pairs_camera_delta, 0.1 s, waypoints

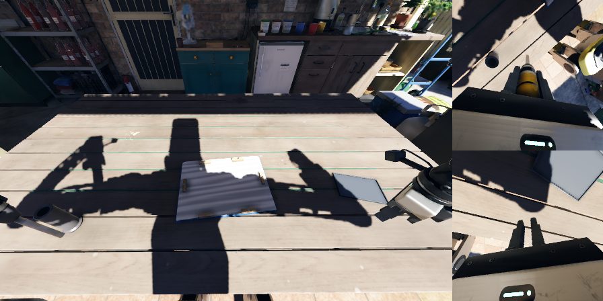R 403 160 382, 0 68 73, 87 -36 33, 14. L -400 97 252, 34 71 62, 61 34 -72, 32. Base. Head 1 47. Camera 481, 0 -68 -73

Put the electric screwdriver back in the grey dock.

R: position x=+0 y=+0 z=+0 rotation rx=-0.2 ry=+0.2 rz=+0.7 | L: position x=-36 y=-25 z=+17 rotation rx=+3.0 ry=-11.9 rz=+7.0 grip=-12 | base forward=+0 left=+0 turn_left=+0.0 | head pan=-0.1 tilt=-1.0
